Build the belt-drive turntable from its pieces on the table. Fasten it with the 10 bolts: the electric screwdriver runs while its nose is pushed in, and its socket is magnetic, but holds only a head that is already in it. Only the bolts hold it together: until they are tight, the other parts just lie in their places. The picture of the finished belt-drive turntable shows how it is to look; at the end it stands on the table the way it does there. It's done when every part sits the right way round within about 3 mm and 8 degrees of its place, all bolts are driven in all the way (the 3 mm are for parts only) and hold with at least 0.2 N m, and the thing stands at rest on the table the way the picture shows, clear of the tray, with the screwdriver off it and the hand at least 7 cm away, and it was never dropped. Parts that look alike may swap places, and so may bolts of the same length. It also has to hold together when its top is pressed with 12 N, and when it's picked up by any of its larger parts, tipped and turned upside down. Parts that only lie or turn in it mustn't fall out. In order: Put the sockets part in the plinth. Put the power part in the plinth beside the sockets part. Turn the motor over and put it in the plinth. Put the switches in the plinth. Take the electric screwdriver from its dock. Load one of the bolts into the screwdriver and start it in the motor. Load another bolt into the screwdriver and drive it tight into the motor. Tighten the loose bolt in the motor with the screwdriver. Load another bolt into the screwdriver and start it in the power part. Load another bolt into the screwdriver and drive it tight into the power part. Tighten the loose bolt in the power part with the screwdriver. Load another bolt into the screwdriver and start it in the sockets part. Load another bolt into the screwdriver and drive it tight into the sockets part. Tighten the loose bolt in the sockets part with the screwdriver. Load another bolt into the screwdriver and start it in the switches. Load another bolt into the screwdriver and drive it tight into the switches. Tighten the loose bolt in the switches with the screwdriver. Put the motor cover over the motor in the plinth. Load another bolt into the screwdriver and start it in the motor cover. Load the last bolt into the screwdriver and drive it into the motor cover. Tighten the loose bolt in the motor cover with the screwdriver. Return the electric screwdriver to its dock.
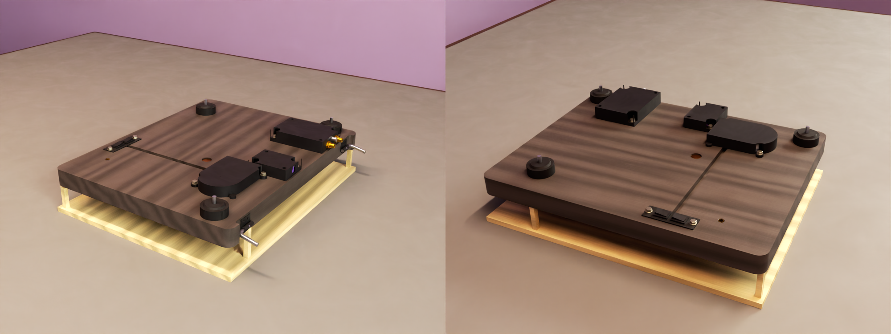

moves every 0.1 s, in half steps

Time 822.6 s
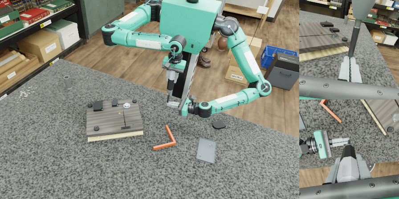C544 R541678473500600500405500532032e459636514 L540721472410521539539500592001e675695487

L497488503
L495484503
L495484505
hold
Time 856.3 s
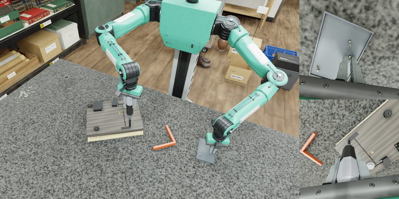C544 R488693437500600500405500532032e449641521 L602749410500600498600500492007e672662465

R497498503
hold
R498498500
hold
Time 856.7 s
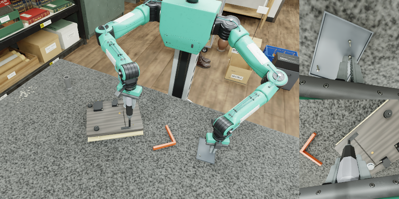C544 R488693436500600500405500532032e449642521 L602749410500600498600500492007e672662465

R500498502
hold
R500498502
hold
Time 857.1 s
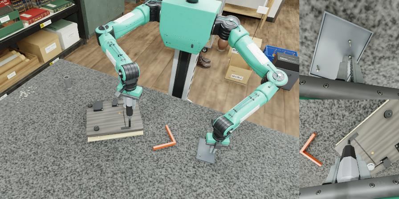C544 R488694436500600500405500532032e449642521 L602749410500600498600500492007e672662465

hold
hold
R499496504
hold
hold
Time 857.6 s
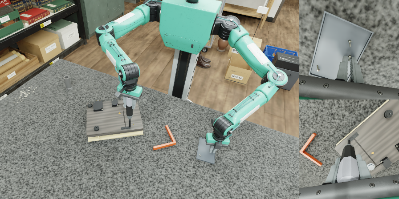C544 R488694436500600500405500532032e449642521 L602749410500600498600500492007e672662465

hold
hold
hold
hold
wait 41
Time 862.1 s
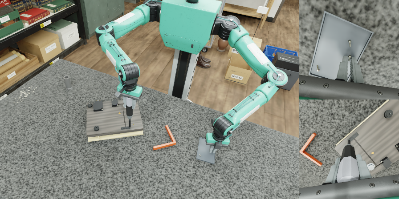C544 R488694436500600500405500532032e449642521 L602749410500600498600500492007e672662465

hold
hold
hold
hold
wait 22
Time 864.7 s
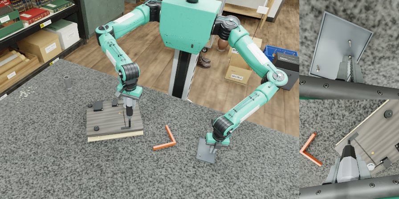C544 R488694436500600500405500532032e449642521 L602749410500600498600500492007e672662465

hold
hold
hold
R501498504
R501502504
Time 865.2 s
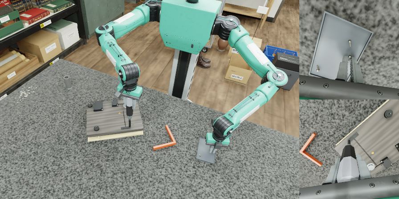C544 R488694436500600500405500532032e449642521 L602749410500600498600500492007e672662465

R499504504
R499506504 L498498502
R498506502
hold
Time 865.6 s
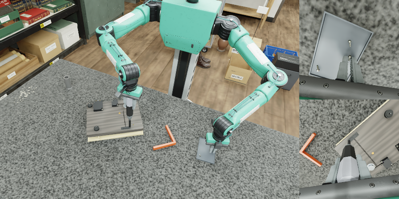C544 R488694436500600500405500532032e449642521 L602749410500600498600500492007e672662465

hold
R499504504
hold
R498504502
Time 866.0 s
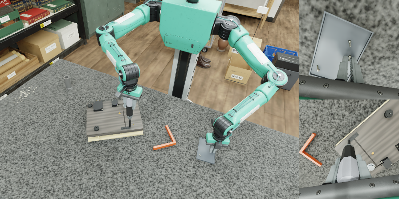C544 R488694437500600500405500532032e449643521 L602749410500600498600500492007e672662465

hold
hold
R498504502
hold
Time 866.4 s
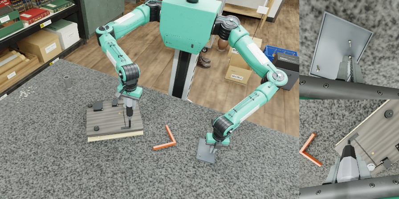C544 R488695436500600500405500532032e449643521 L602749410500600498600500492007e672662465

R498498502
R498492502
hold
R498494502
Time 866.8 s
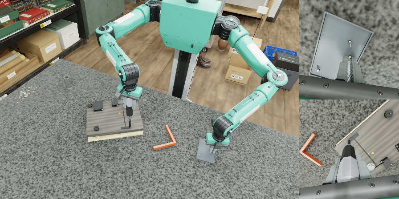C544 R488694436500600500405500532032e449642521 L602749410500600498600500492007e672662465

hold
hold
hold
hold
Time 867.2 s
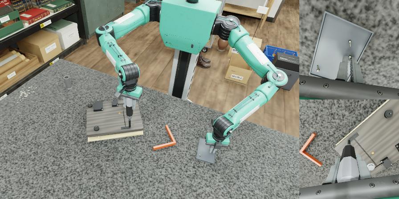C544 R488694436500600500405500532032e449642521 L602749410500600498600500492007e672662465

hold
hold
hold
hold
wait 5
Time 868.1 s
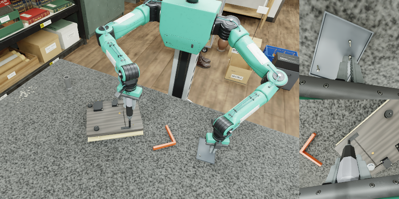C544 R488694436500600500405500532032e449642521 L602749410500600498600500492007e672662465

hold
hold
hold
hold
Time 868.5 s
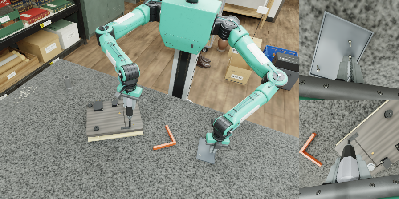C544 R488694436500600500405500532032e449642521 L602749410500600498600500492007e672662465

hold
hold
hold
hold
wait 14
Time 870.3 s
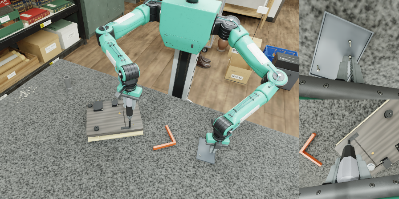C544 R488694436500600500405500532032e449642521 L602749410500600498600500492007e672662465

hold
hold
hold
hold
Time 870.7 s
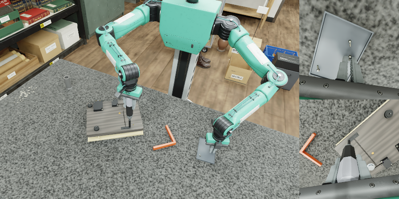C544 R488694436500600500405500532032e449642521 L602749410500600498600500492007e672662465

hold
hold
hold
hold
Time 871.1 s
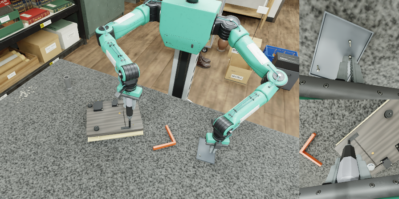C544 R488694436500600500405500532032e449642521 L602749410500600498600500492007e672662465

hold
hold
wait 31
L500498502500500500493
hold
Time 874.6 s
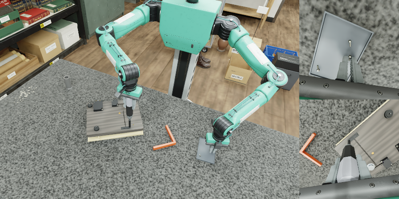C544 R488694436500600500405500532032e449642521 L602749410500600498600500492005e672662465

hold
hold
R499492504
R499480504
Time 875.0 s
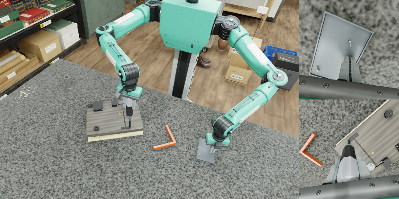C544 R488694436500600500405500532032e449642521 L602749410500600498600500492001e672662465

R501464504 L498496502
R510454510 L498484502
R525456519 L499466504
R548464538 L494442510501496504500
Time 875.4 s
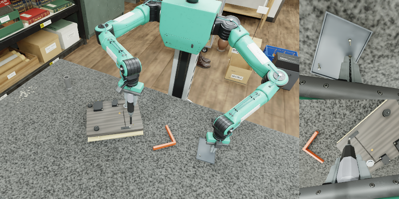C544 R490687438500600500405500532032e449639521 L602746410500600498600500492001e673661465

R572476555e497494503 L484428520505490511500
R587486566 L461442546514476524500
R593486567 L436466572523462538500e522506516
R593484567 L421484586531454544500
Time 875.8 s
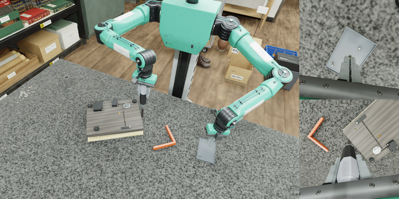C544 R504684448500600500405500532032e448639522 L596736416488599503599512504001e678659468

R594484569 L418488588537452545500
R594482569 L418488590541454544500
R593480567e528494479 L419484588545456543500e515528521
R581482560 L421482588549458542500
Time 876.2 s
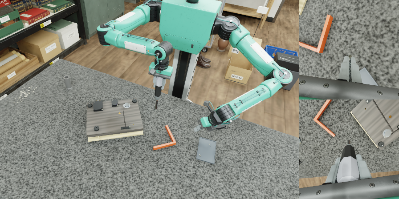C544 R526680464500600500405500532032e453638518 L577733436451585520581536547001e682664472

R569488550 L423482587552462539500
R550492538 L422482590555466537500
R535492527 L422482590559470536500
R522492517 L424482591561472535500
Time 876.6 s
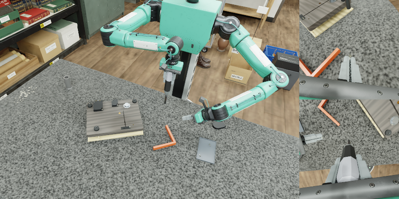C544 R537679471500600500405500532032e457638515 L563729452428561531559531575001e683673477

R517492513498500500500 L429484586562476531500
R512492509 L437484576555484526500
R508494506 L446484559544490521500e474554520
R503496505 L456488543528494514500
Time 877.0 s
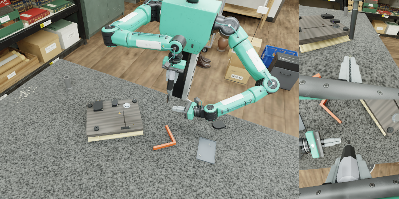C544 R541678473499600499405500532032e459637514 L548726469412527539541504591001e679686483

L465492528514498507500
L475494518505498503500
L484494510
L488494509
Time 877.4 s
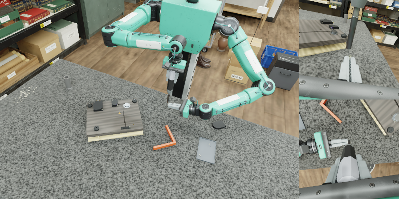C544 R541678473499600499405500532032e459637514 L542725473410521539540500592001e676690484

L491496506
L495498505
hold
hold
hold
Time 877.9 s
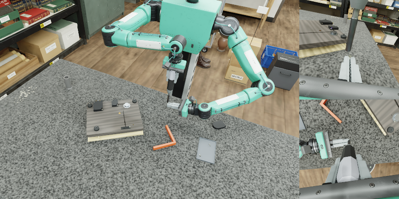C544 R541678473499600499405500532032e459637514 L541724474410521539540500592001e676690483

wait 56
L498496502
L496492499
L493488495
L493488495
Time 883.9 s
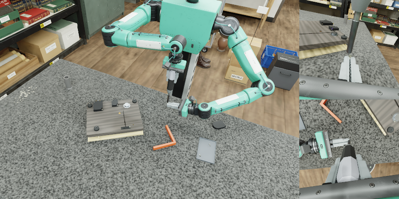C544 R541678473499600499405500532032e459637514 L541723473410521539540500592001e675689483

L496490499
L498490500
L500488502
L500486502
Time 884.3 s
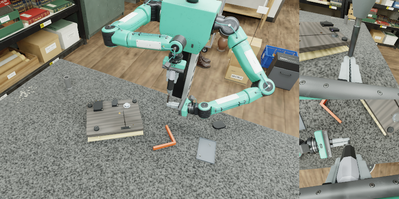C544 R541678473499600499405500532032e459637514 L540722473410521539540500592001e675689482

L498486502
L495484503
L495482505
hold
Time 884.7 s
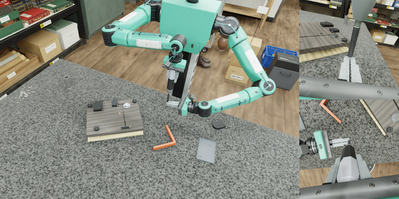C544 R541677473499600500405499532032e459637514 L540720473410522538539500592001e675688481

R500502502500500498500
L498496502
L500502502
R499504504 L500502502
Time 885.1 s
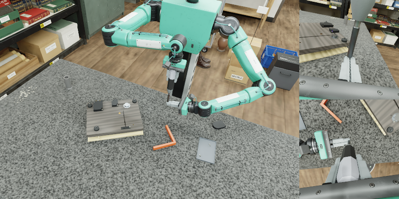C544 R541677473500600499405500532032e459637514 L540720473410522539540500592001e675688481

hold
hold
hold
hold
hold
L498496502
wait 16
L498498502
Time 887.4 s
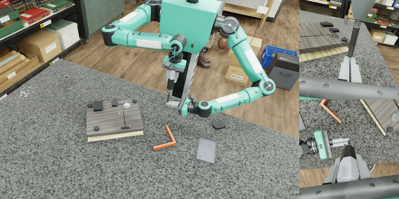C544 R541677473499600499405499532032e459637514 L540721473410522539540500592001e675688482

L499504504502500502500
L499510506503500505500
L500510510506500509500
L503508514508500508500
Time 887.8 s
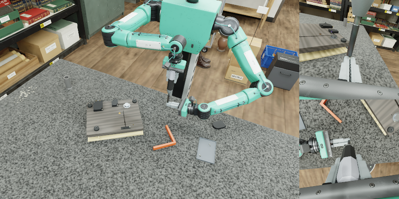C544 R541678473500600500405500532032e459638514 L540722474410516539540499592001e675691484

L502504510506500507500
Le496504499
L498498502
L498498502
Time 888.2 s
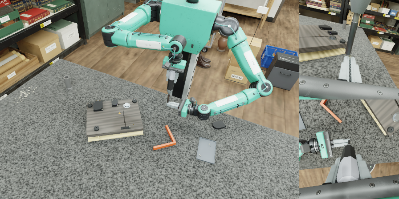C544 R541678473500600500405500532032e459638514 L540723474409514540540498592001e675693485

hold
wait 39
L499496496
L498496492
L498494492
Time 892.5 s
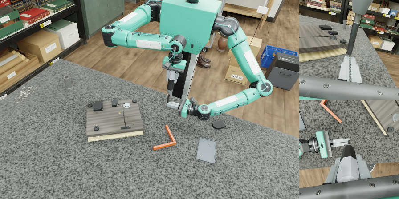C544 R541678473500600500405500532032e459638514 L540723473409514540540498592001e674692484

L499494496
L500490500
L498488502
L498488502
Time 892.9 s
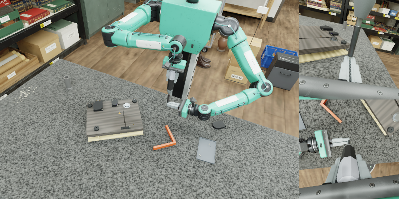C544 R541678473500600500405500532032e459638514 L540721473409514540540498592001e675692484

L499488504
L497486505
L497484503
L497486503
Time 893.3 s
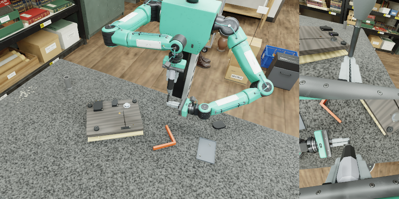C544 R541677473499600500405499532032e459637514 L540720473409515540540498592001e675691483

hold
L500498502
L502504502
L500502502
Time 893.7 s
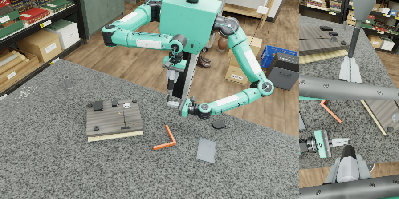C544 R541678473500600500405500532032e459637514 L540720473409514540540498592001e675691484

hold
hold
hold
hold
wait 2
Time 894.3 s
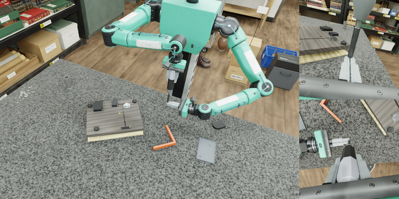C544 R541678473500600500405500532032e459637514 L540720473409514540540498592001e675691484

hold
hold
hold
hold
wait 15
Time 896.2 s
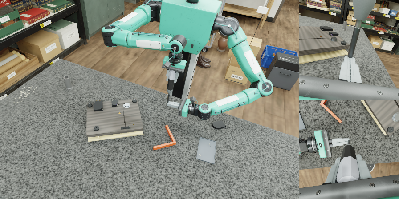C544 R541678473500600500405500532032e459637514 L540720473409514540540498592001e675691484

hold
hold
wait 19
L500498502500500500514
L500498502500500500509
